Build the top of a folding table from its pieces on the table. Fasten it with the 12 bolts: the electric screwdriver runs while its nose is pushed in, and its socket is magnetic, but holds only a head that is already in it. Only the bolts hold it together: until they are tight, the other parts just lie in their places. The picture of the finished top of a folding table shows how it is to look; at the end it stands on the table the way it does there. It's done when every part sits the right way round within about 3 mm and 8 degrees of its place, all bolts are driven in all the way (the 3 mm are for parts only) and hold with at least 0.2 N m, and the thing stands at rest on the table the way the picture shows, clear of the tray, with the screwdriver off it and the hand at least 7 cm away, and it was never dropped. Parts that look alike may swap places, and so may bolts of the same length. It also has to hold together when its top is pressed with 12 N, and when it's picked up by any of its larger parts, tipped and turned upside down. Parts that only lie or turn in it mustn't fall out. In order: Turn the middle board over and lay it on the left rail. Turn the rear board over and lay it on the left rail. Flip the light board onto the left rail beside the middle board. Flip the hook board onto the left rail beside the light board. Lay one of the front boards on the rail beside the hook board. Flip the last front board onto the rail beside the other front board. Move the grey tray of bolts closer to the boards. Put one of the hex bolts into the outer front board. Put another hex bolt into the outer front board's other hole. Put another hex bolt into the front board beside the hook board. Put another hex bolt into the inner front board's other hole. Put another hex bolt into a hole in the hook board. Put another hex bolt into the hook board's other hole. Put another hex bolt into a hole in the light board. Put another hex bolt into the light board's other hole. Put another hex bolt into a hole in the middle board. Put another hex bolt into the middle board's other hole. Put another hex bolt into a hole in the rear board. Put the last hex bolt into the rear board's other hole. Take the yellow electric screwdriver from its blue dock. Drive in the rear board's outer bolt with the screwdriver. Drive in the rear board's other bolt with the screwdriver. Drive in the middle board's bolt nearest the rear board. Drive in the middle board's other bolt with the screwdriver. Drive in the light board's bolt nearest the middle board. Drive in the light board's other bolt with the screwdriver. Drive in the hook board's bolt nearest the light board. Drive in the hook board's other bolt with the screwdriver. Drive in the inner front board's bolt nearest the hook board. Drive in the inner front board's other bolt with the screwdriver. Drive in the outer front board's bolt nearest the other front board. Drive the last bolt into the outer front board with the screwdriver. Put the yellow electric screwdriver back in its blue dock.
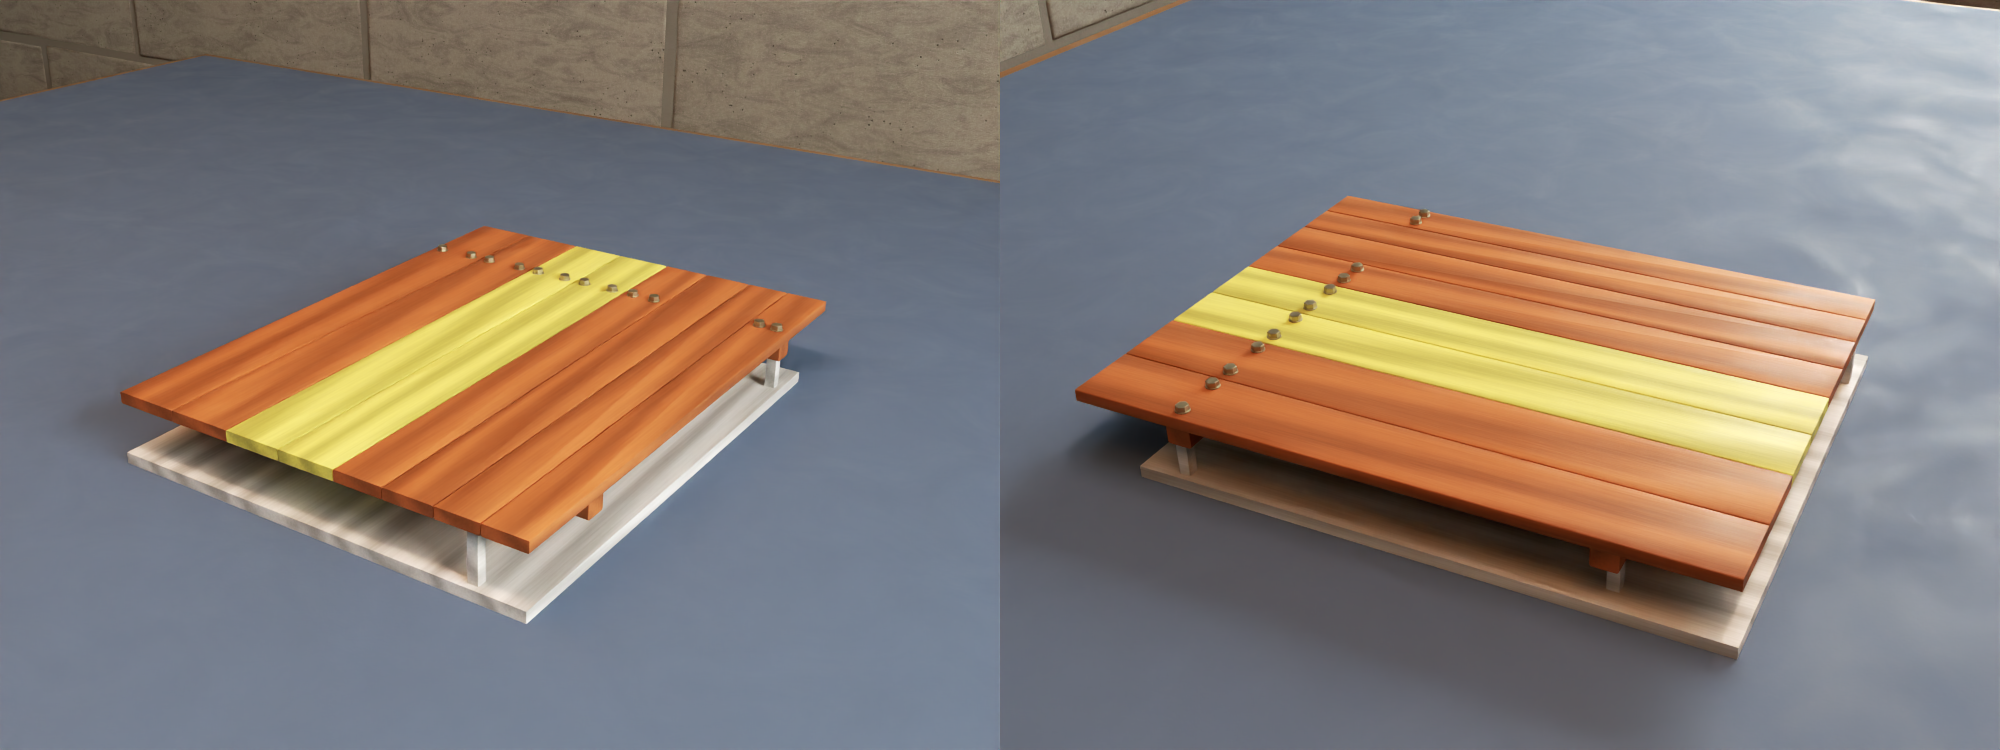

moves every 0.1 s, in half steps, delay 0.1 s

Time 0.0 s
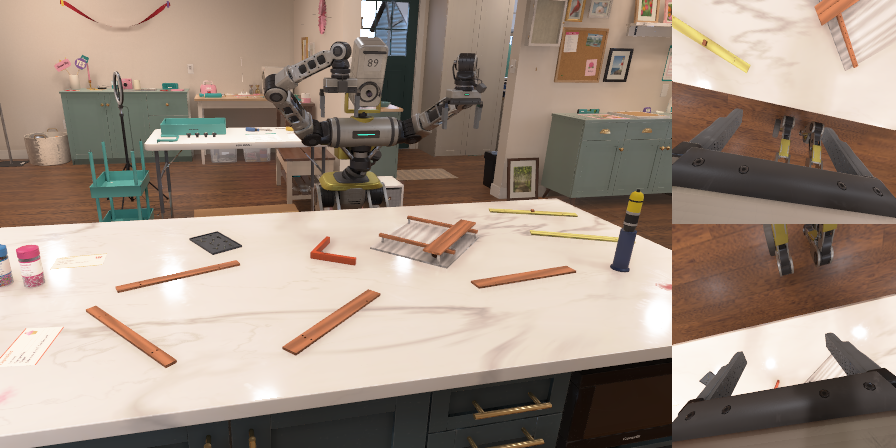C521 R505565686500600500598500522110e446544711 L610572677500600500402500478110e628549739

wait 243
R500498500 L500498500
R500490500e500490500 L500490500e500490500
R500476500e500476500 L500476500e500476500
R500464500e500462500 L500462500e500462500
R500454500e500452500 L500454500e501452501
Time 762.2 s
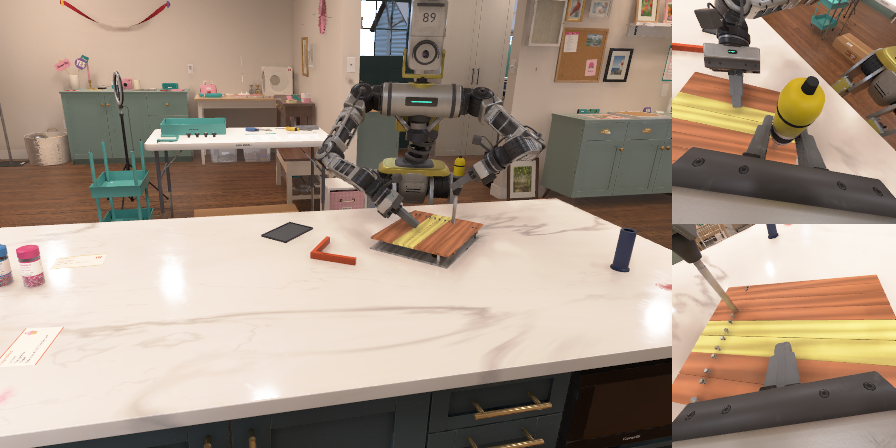C521 R566636601577558475470500405000e497600682 L594607615434564541553501585032e664582655

L499512499
hold
hold
hold
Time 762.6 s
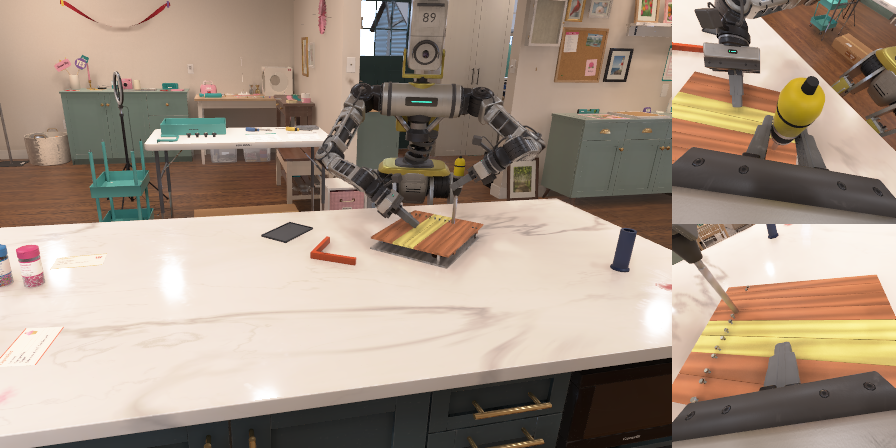C521 R566636601577558475470500405000e497600682 L594607615434563541554500584032e664582655

hold
hold
hold
L499512501
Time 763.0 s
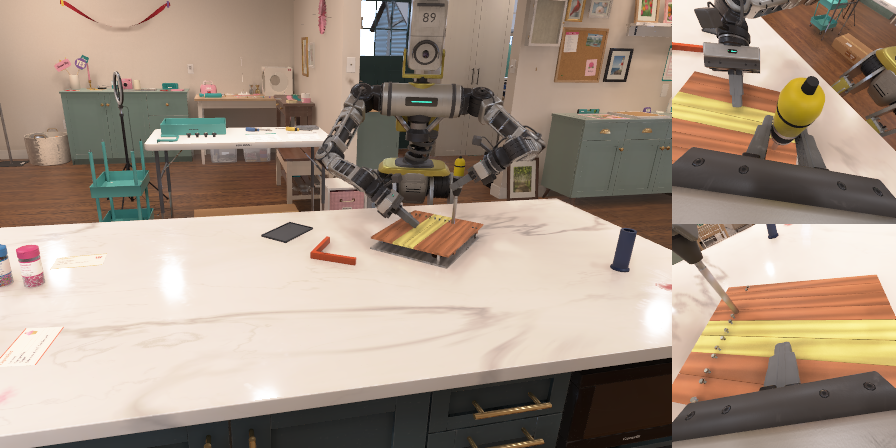C521 R566636601577558475470500405000e497600682 L594607615434563541553500585032e664582655

hold
hold
hold
hold
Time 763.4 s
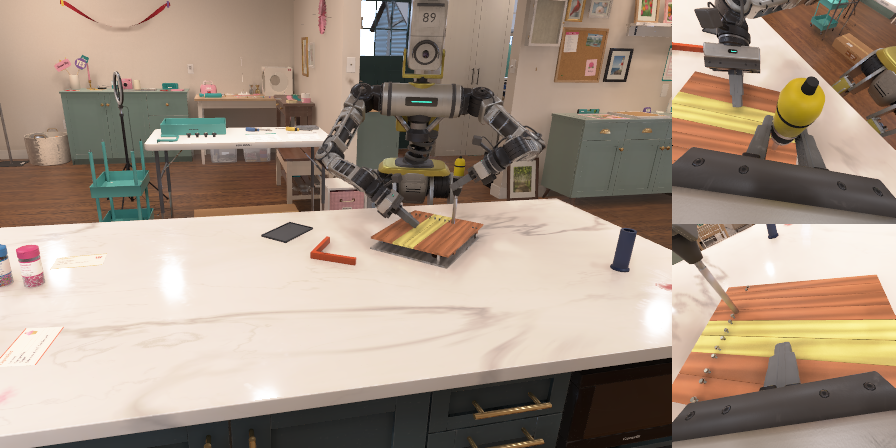C521 R566636601577558475470500405000e497600682 L594607615434563541553501585032e664582655

hold
hold
hold
hold
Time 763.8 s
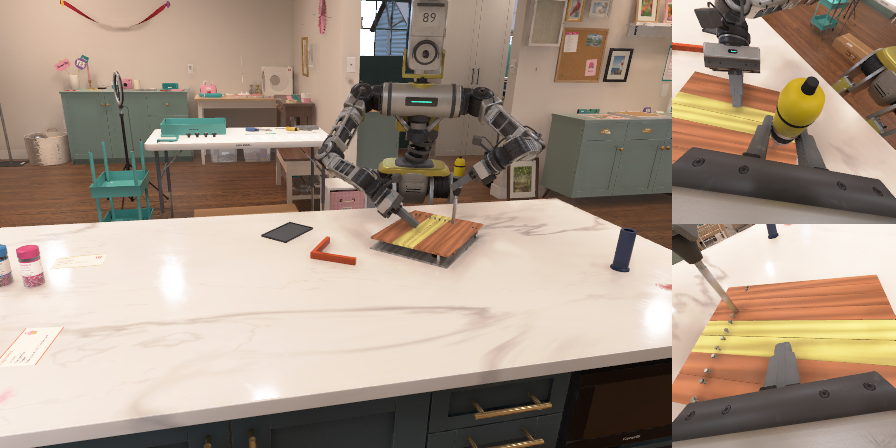C521 R566636601577558475470500405000e497600682 L594607615434563541553501585032e664582655

hold
hold
hold
hold
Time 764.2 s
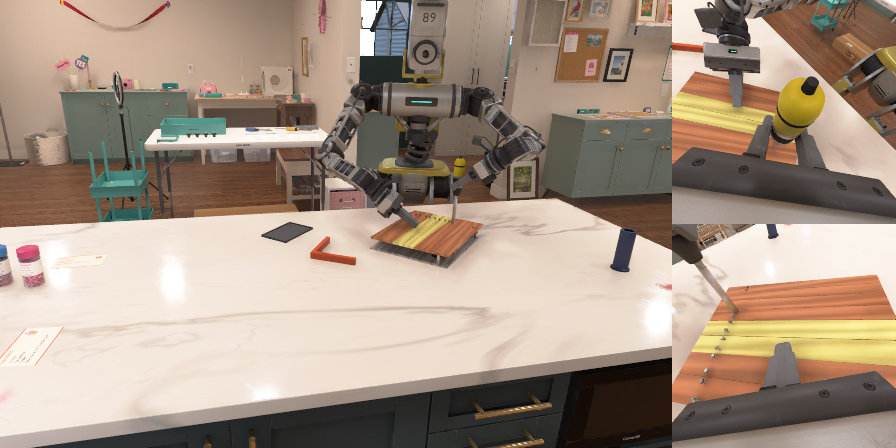C521 R566636601577558475470500405000e497600682 L594607615434563541553501585032e664582655

hold
hold
hold
hold
L499508501
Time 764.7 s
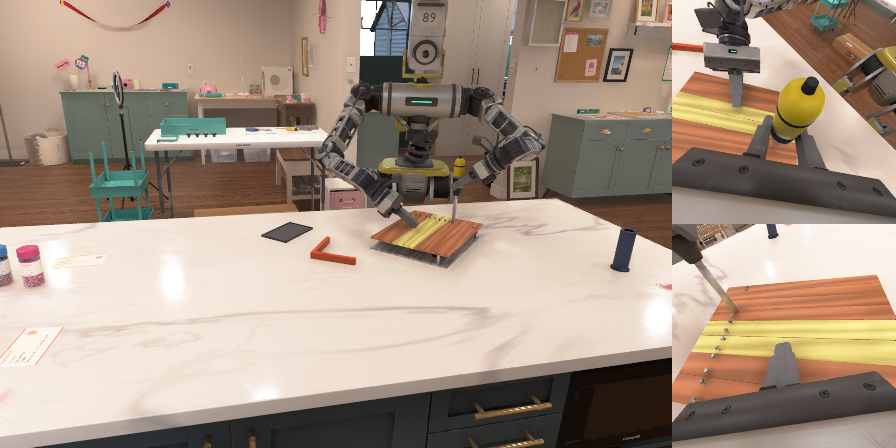C521 R566636601577558475470500405000e497600682 L594607615434563541553501585032e664582655

L500500500
L499492501
L497484503
L491480505
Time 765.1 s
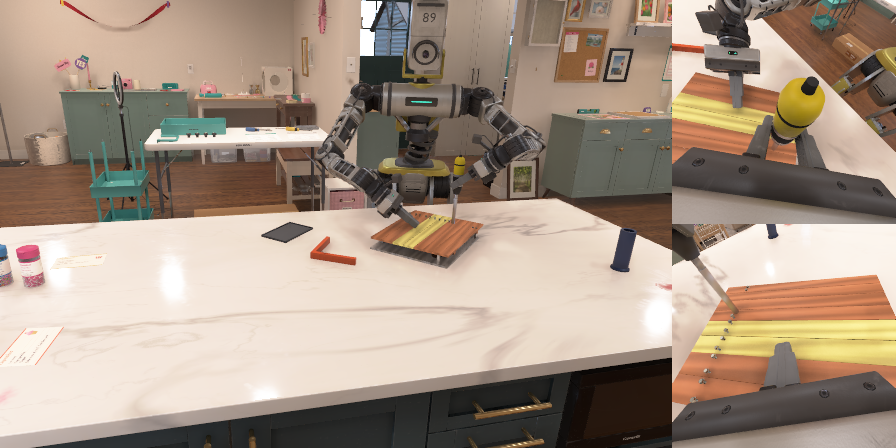C521 R566636601577558475470500405000e497600682 L594607615435564541553501585032e664582655

L485478511
L485492511
L493502504
L497506500
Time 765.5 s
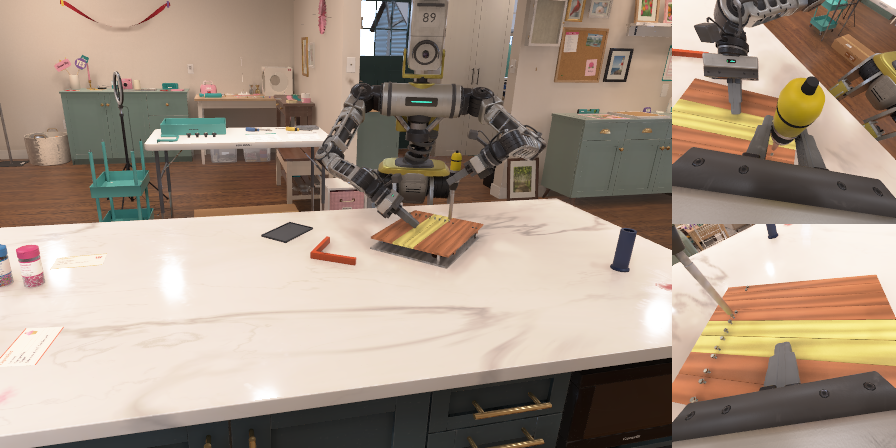C521 R566636601577558475470500405000e497600682 L591604617435564541553500585032e665581655

L500508500
L500506500
L500506500
L499508499
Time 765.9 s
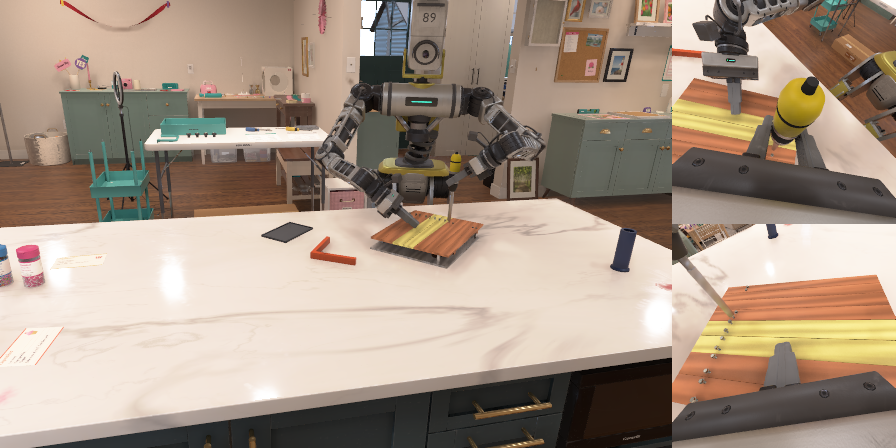C521 R566636601577558475470500405000e497600682 L591605617434563541553501585032e664582655

L499512499
L500514500
L499518501
L500516500
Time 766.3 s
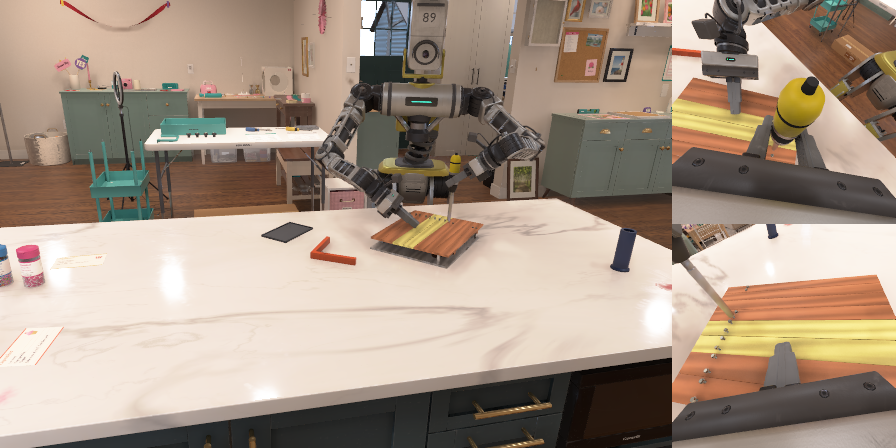C521 R566636601577558475470500405000e497600682 L591606617434563541554500584032e664582655

hold
L500516497
hold
hold
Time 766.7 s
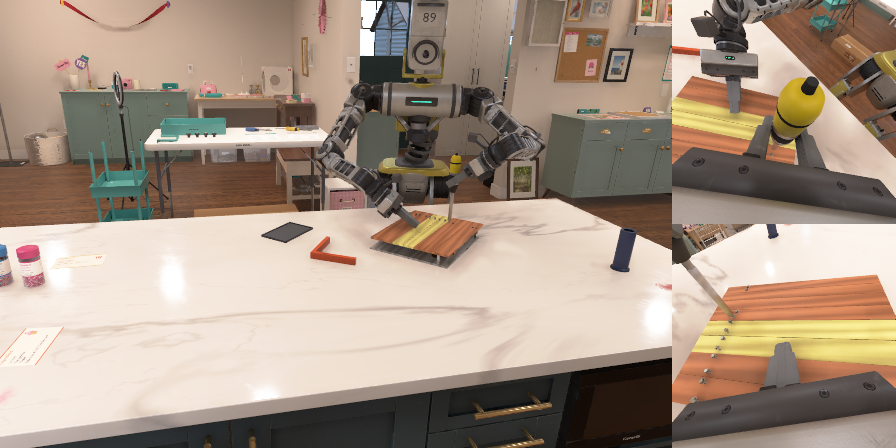C521 R566636601577558475470500405000e497600682 L591606617435564541553500585032e664582655

hold
hold
hold
hold
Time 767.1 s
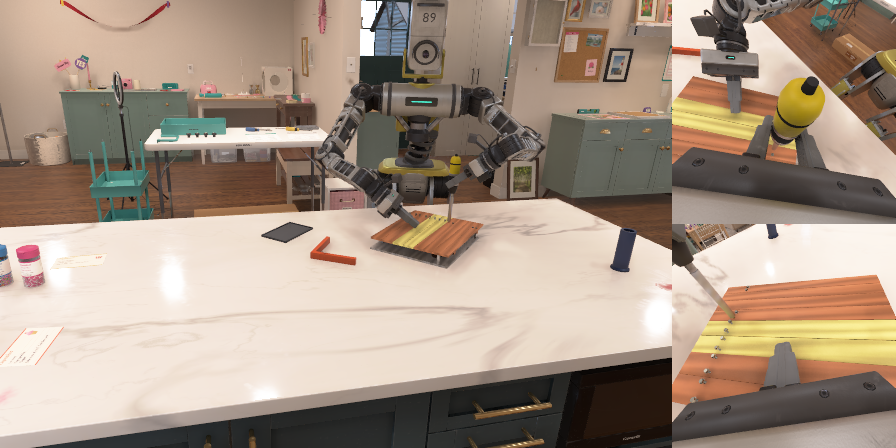C521 R566636601577558475470500405000e497600682 L591606617434563541553501585032e664582655

L497512500
hold
hold
L499512501
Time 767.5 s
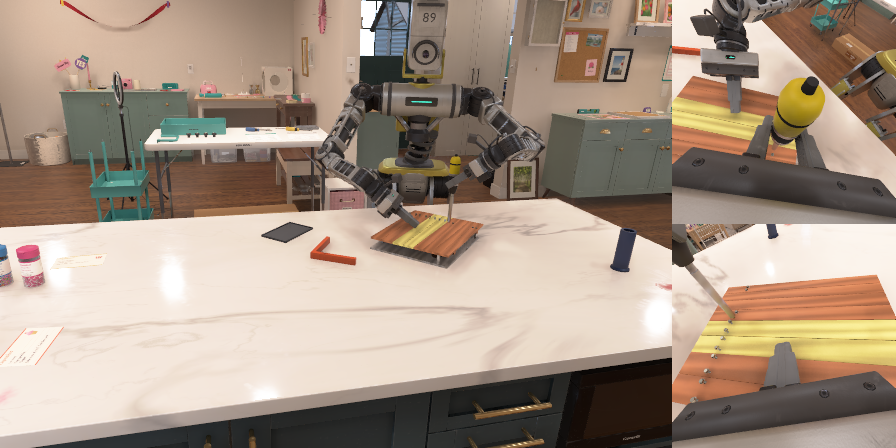C521 R566636601577558475470500405000e497600682 L591606617435564541553500585032e664582655

hold
L499512499
hold
hold
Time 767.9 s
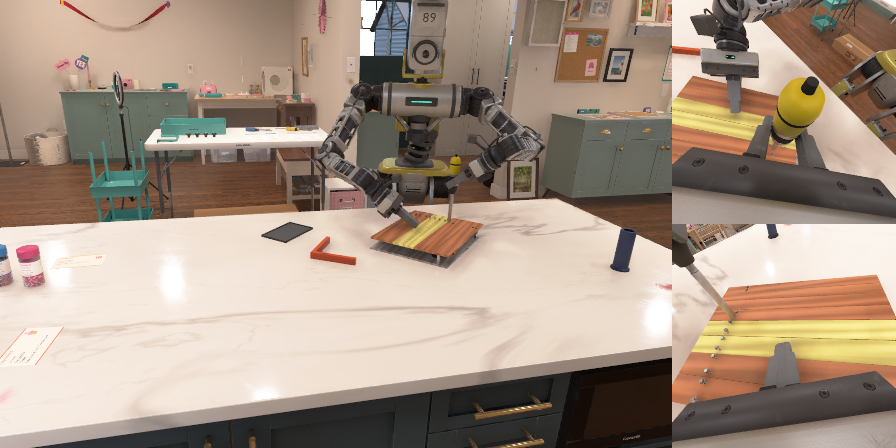C521 R566636601577558475470500405000e497600682 L591607617435563541553500585032e664582655

hold
L497512500
hold
L499512501
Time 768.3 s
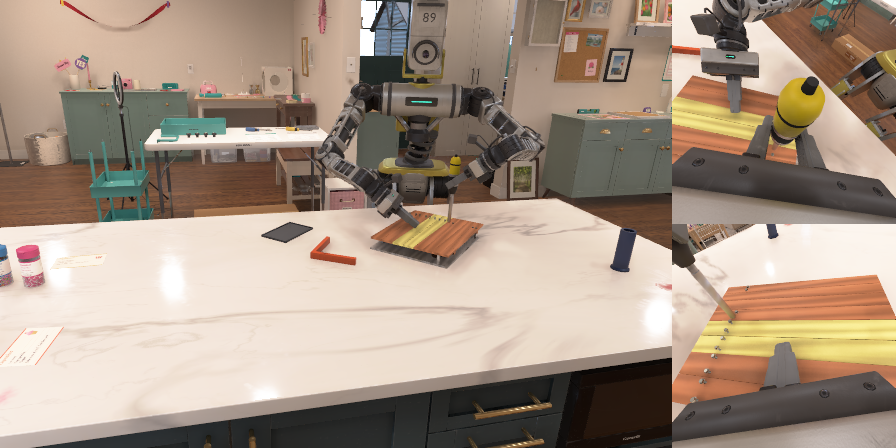C521 R566636601577558475470500405000e497600682 L591607617435563541553500585032e664582655

hold
hold
L499512499
hold
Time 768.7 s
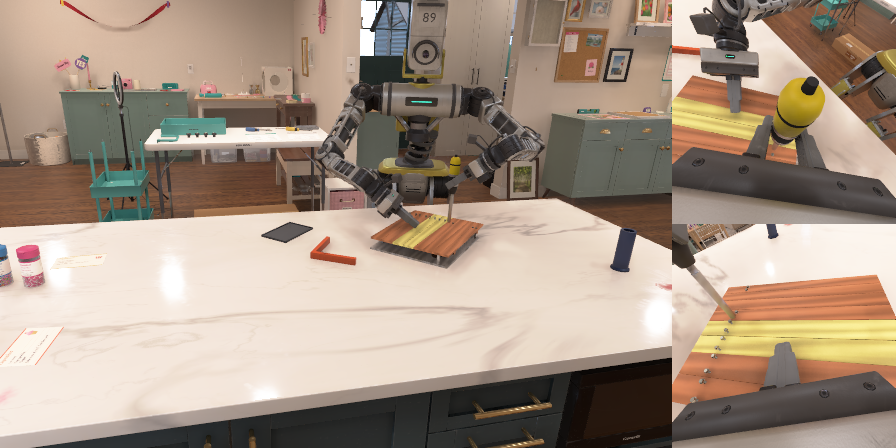C521 R566636601577558475470500405000e497600682 L591607617435564541553500585032e664582655

L500512500
hold
hold
hold
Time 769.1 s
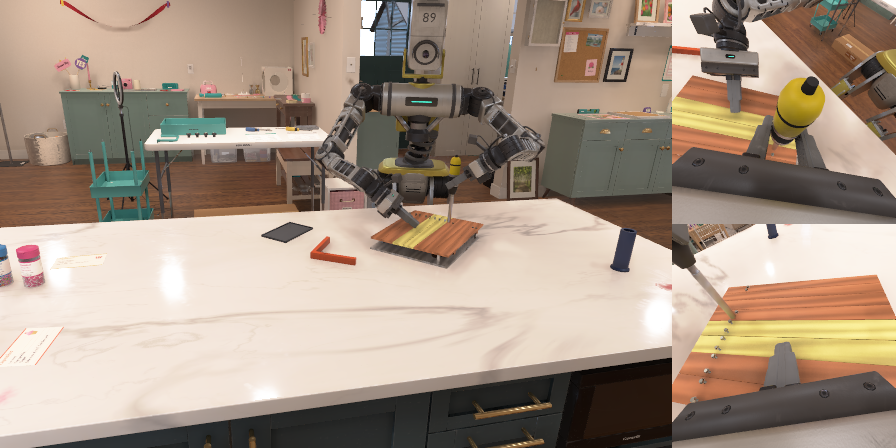C521 R566636601577558475470500405000e497600682 L591607617434563541553500585032e664582655

L500512500
hold
hold
L499512501
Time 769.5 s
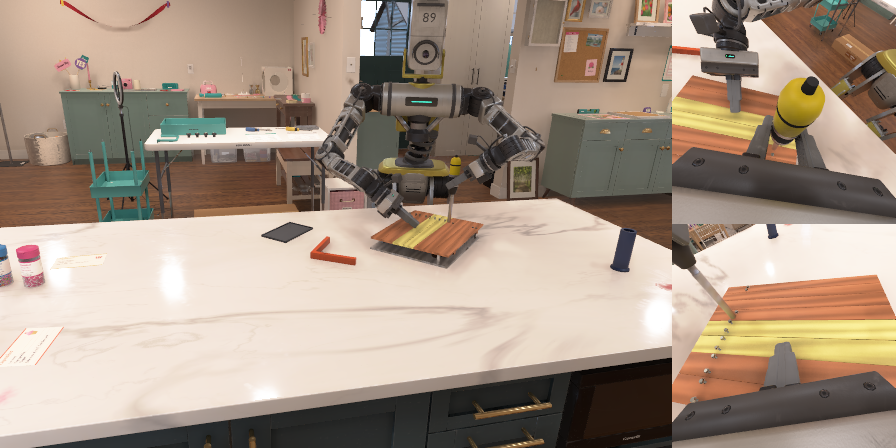C521 R566636601577558475470500405000e497600682 L591607617434563541553501585032e664583655

hold
hold
hold
L500512500
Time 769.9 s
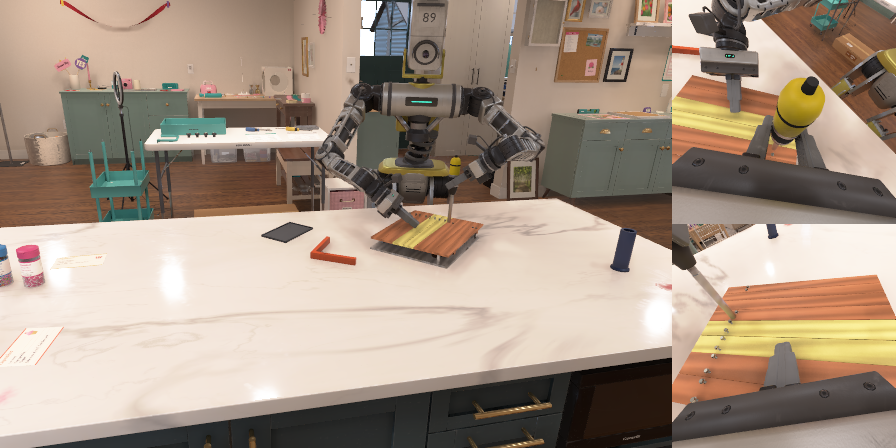C521 R566636601577558475470500405000e497600682 L591607617434563541553501585032e664583655

hold
hold
L497512500
hold
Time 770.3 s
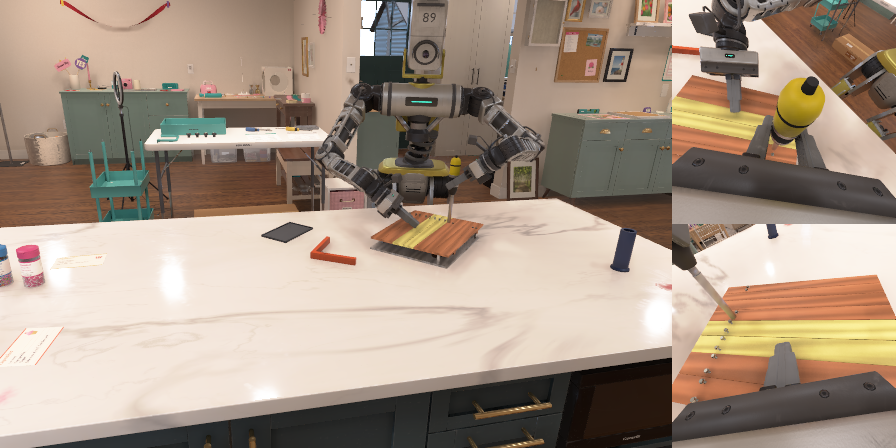C521 R566636601577558475470500405000e497600682 L591607617434563541553501585032e664583655

hold
hold
hold
hold
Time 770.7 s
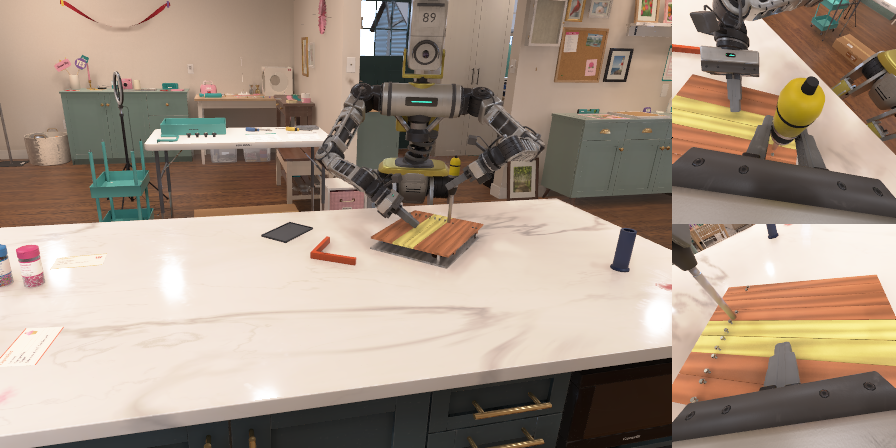C521 R566636601577558475470500405000e497600682 L591608617434564541553500585032e664583655

L500512500
hold
hold
hold
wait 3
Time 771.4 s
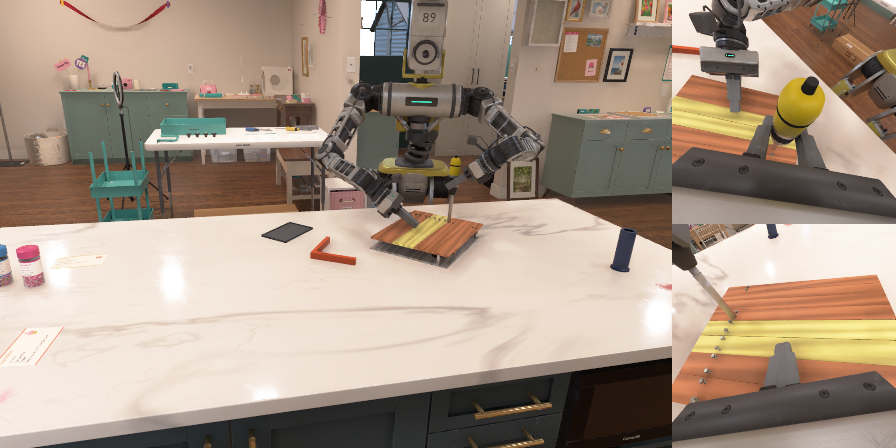C521 R566636601577558475470500405000e497600682 L591607617434563541553500585032e664583655

hold
hold
hold
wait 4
L499508501
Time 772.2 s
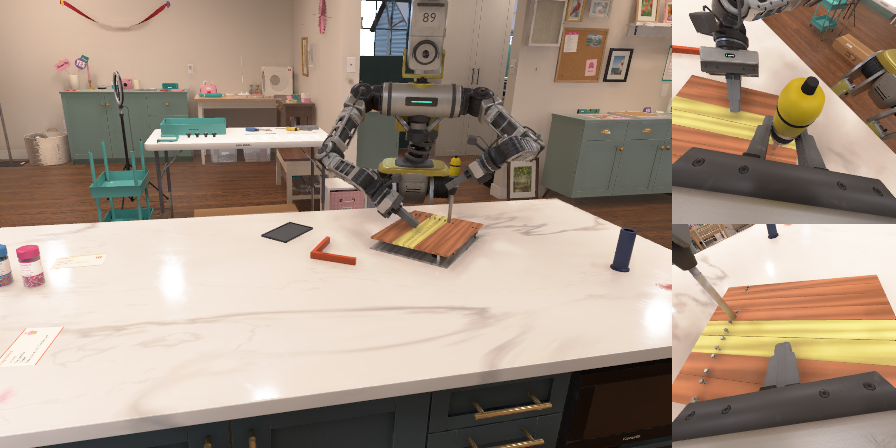C521 R566636601577558475470500405000e497600682 L591607617434563541553500585032e664583655

L499502501
L499494501
L497484503
L491480505
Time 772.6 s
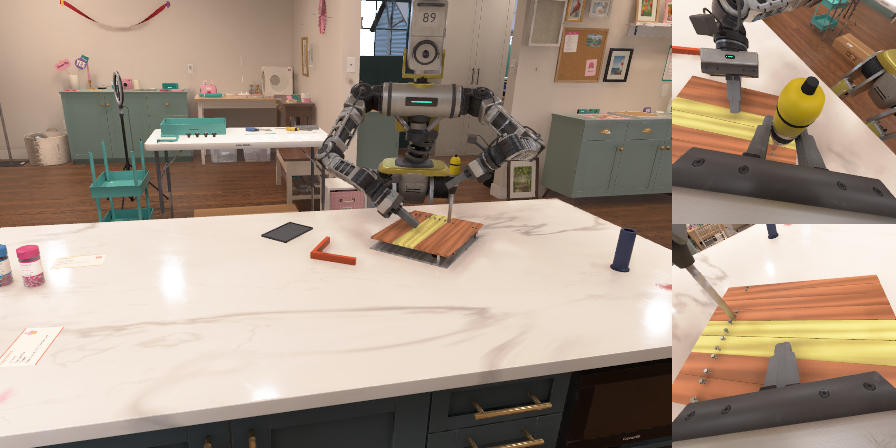C521 R566636601577558475470500405000e497600682 L591606617435564541553501585032e664582655

L484478509
L484492509
L491502505
L497508503
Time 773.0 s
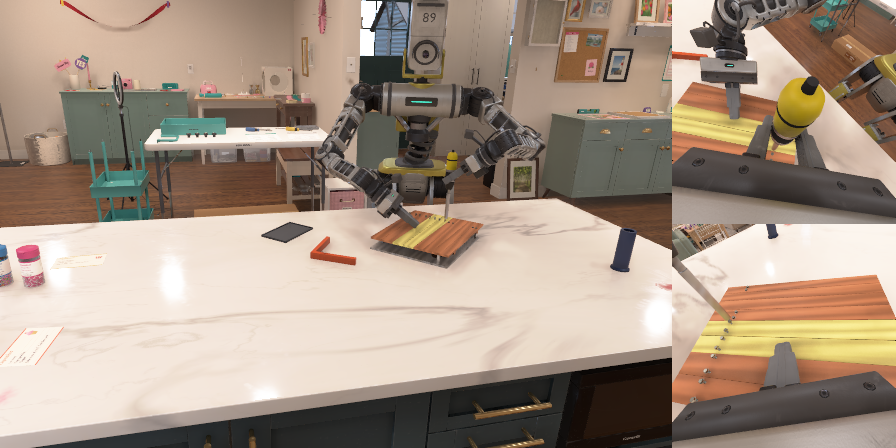C521 R566636601577558475470500405000e497600682 L588604619435564541553500585032e664582655

L500508500
L500508500
hold
L500510500
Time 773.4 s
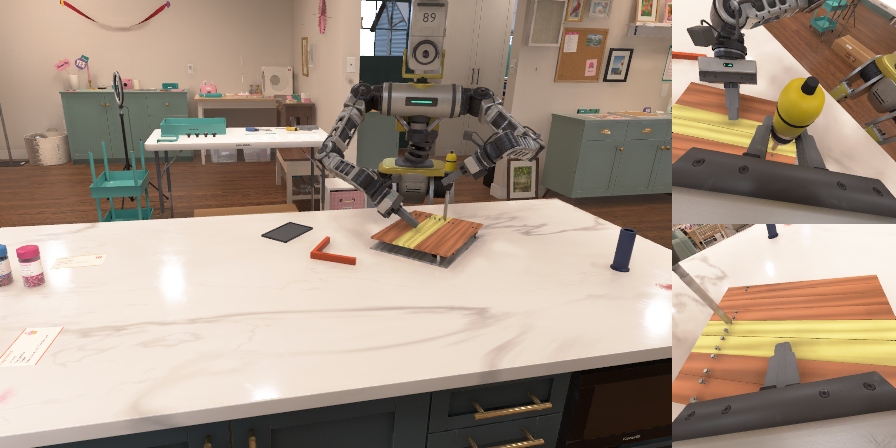C521 R566636601577558475470500405000e497600682 L588605619434563541553500585032e664582655

L500510500
L500514500
L500516500
L501516499
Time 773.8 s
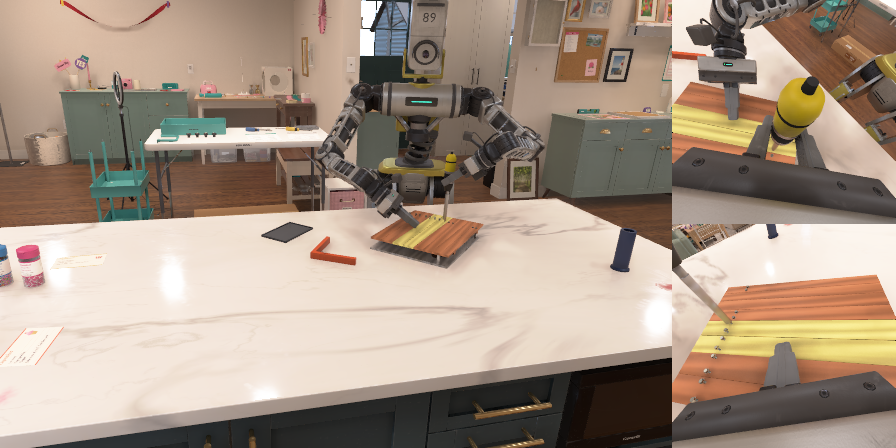C521 R566636601577558475470500405000e497600682 L588605619434563541554500584032e664583655

hold
hold
L496514498
hold
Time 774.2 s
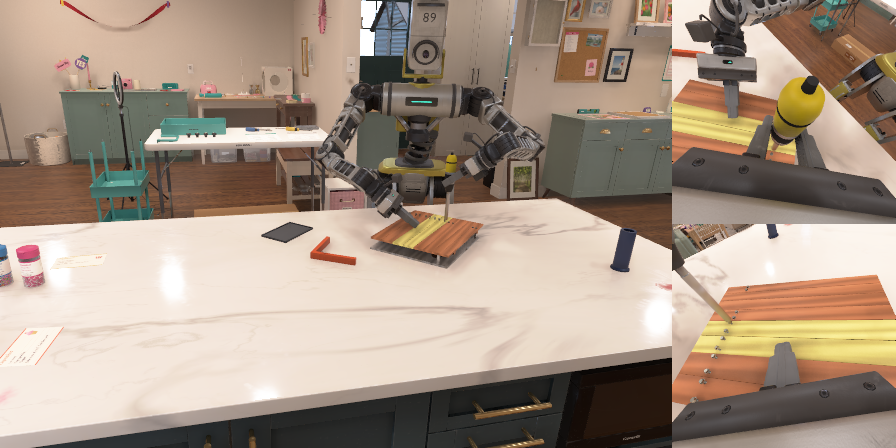C521 R566636601577558475470500405000e497600682 L588606619434563541553501584032e664583655

hold
hold
hold
hold
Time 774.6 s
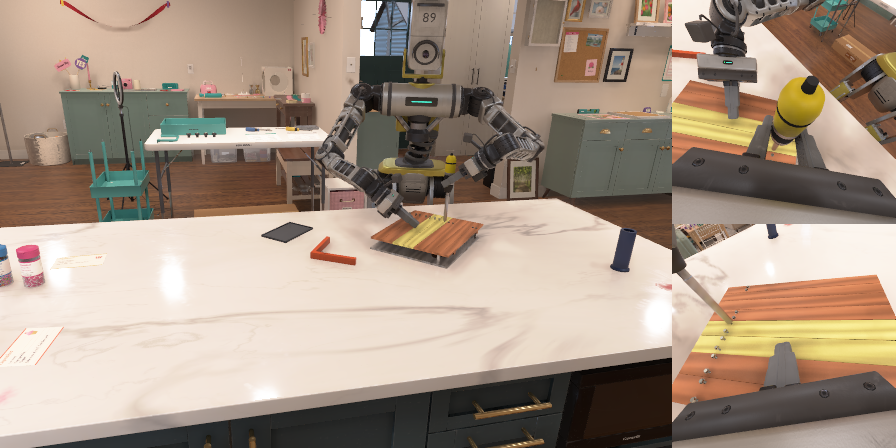C521 R566636601577558475470500405000e497600682 L588606619434563541553500585032e664583655

L500512500
L500514500
hold
hold
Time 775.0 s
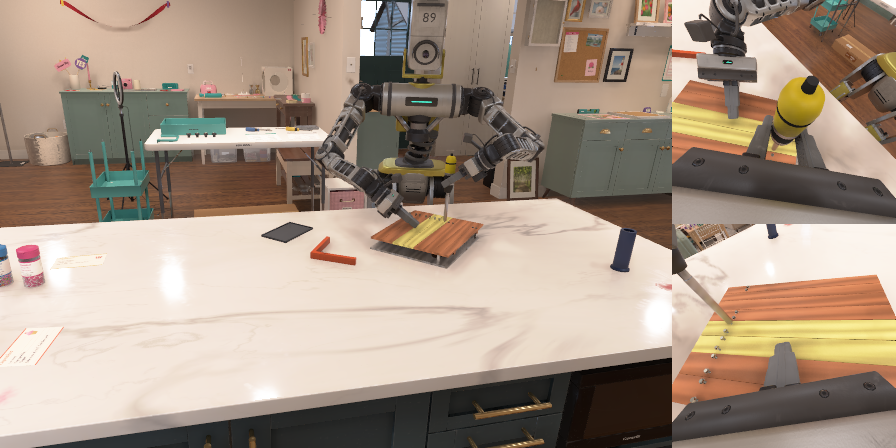C521 R566636601577558475470500405000e497600682 L588607619434563541553500585032e664583655

hold
hold
L500512500
hold
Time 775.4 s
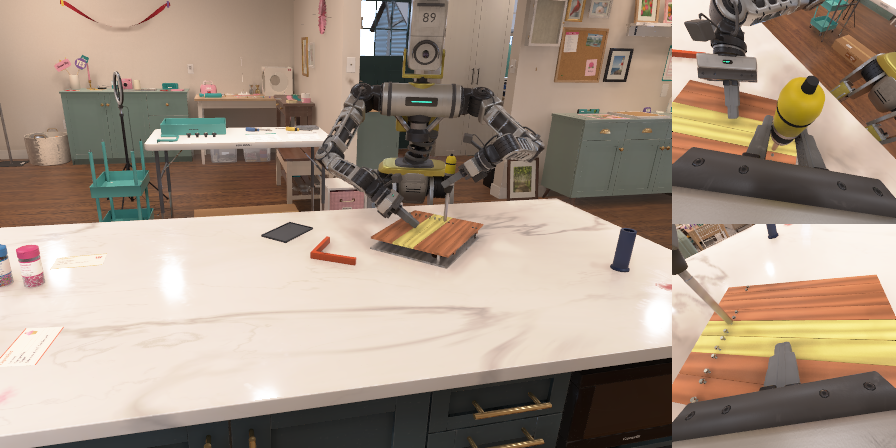C521 R566636601577558475470500405000e497600682 L588607619434563541553500585032e664583655

L500514500
hold
hold
hold
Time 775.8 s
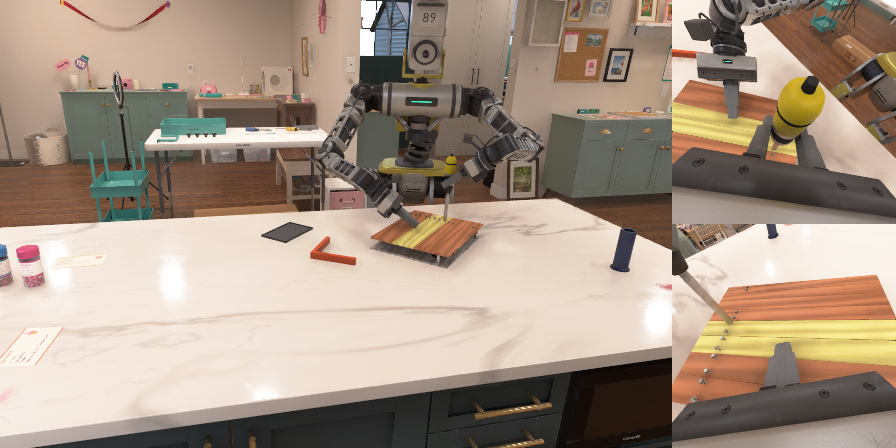C521 R566636601577558475470500405000e497600682 L588607619434563541553501585032e664583655

hold
hold
L499514501
hold
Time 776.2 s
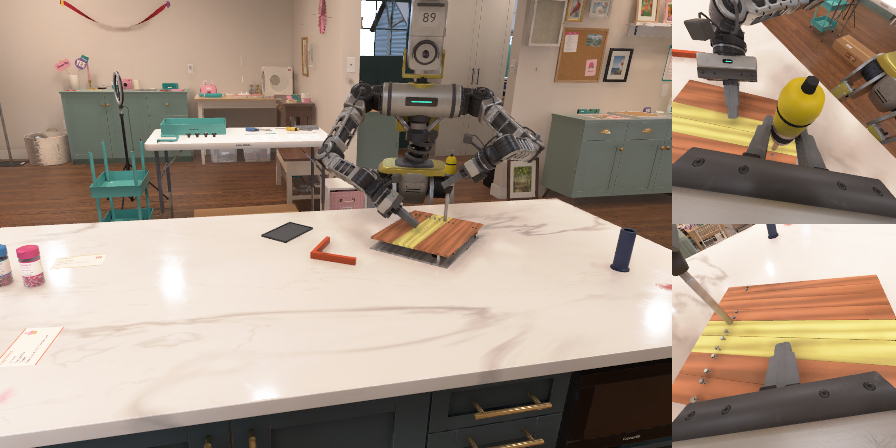C521 R566636601577558475470500405000e497600682 L588607619434563541553500585032e664583655

hold
hold
L500512500
hold
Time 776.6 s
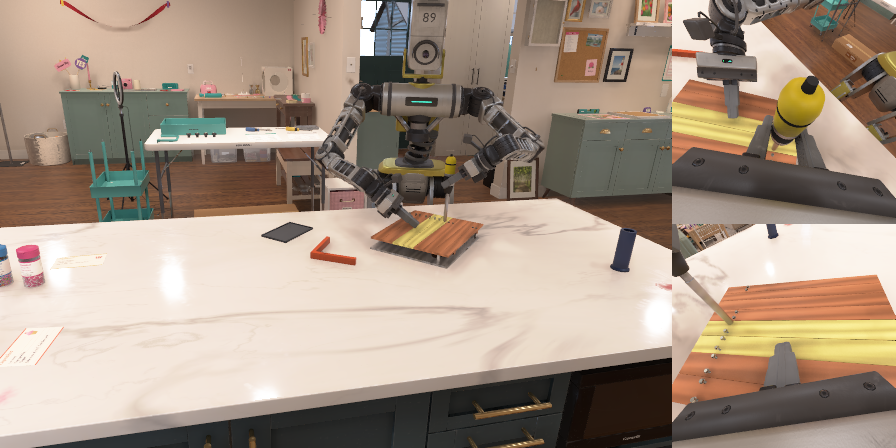C521 R566636601577558475470500405000e497600682 L588607619434563541553501585032e664583655

L499512499
hold
L500514500
hold
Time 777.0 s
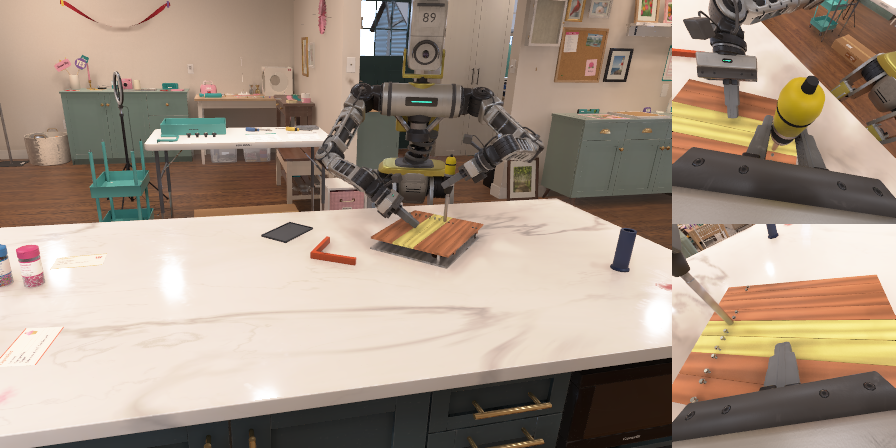C521 R566636601577558475470500405000e497600682 L588607619434563541553500585032e663583655

hold
hold
hold
hold
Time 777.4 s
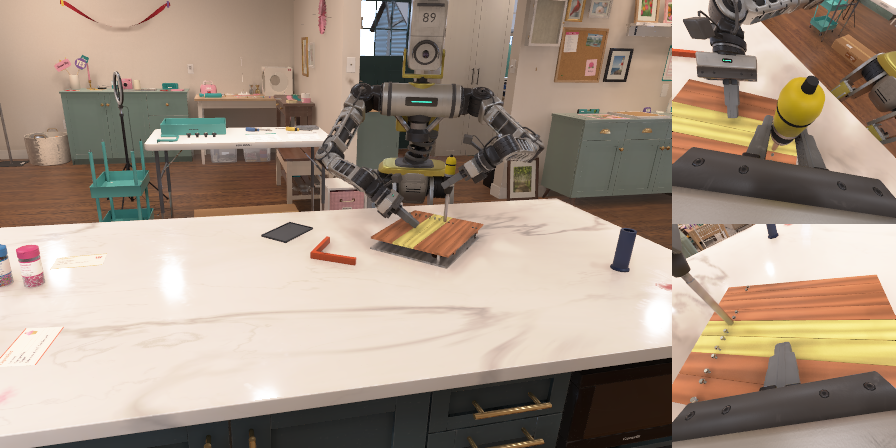C521 R566636601577558475470500405000e497600682 L588607619434563541553500585032e664583655

hold
hold
hold
hold
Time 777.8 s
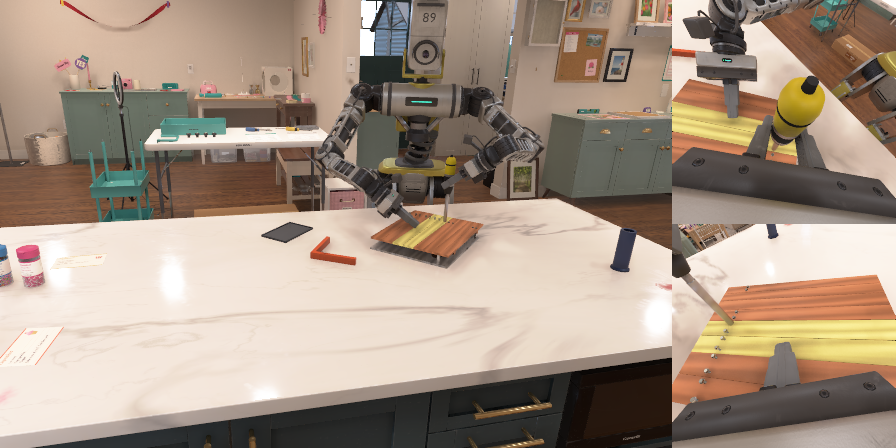C521 R566636601577558475470500405000e497600682 L588607619434563541553500585032e664583655

hold
hold
hold
hold
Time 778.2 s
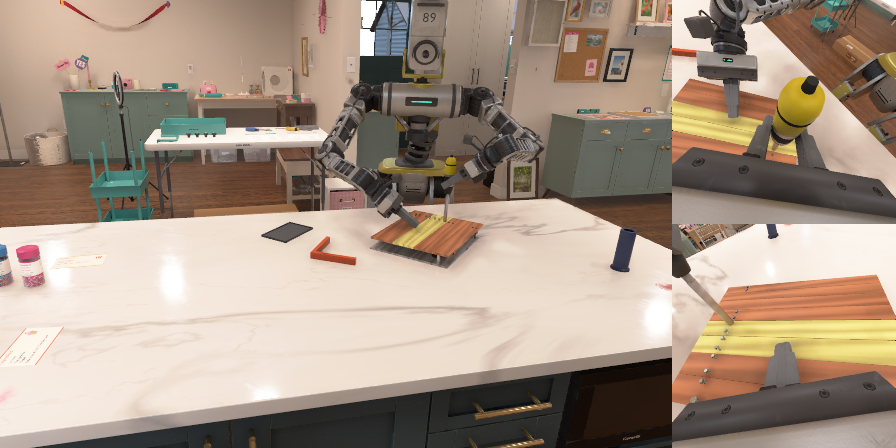C521 R566636601577558475470500405000e497600682 L588607619434563541553500585032e664583655

hold
hold
hold
hold
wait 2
